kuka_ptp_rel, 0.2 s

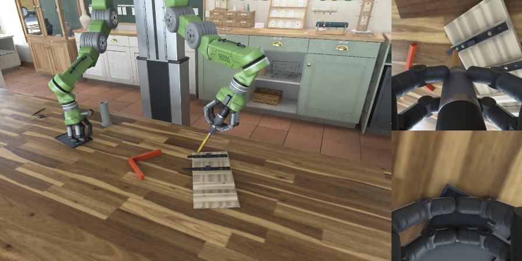R joints -14 -4 49 31 37 -90 20, 471 -53 1, -6 16 -99, 95 32 0, 0, tips 18 -7 129, 18 7 128, -18 7 128, -18 -8 128. L joints 56 21 43 25 71 -135 -97, 406 531 160, 11 -44 -89, 11 90 -43, 15, tips 19 16 130, 18 -15 131, -18 -10 130, -18 12 130. Torso joints 801. Base. Camera 1219 851 589, -80 -39 -46, -43 90 -1

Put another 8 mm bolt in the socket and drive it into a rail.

R: SET_thumb({thumb_x 0.0, thumb_y 2.3, thumb_z -0.1})
R: SET_middle({middle_x 0.0, middle_y -1.8, middle_z -0.9})
R: SET_ring({ring_x 0.0, ring_y 1.4, ring_z -0.9})
L: GRIP(0.1)
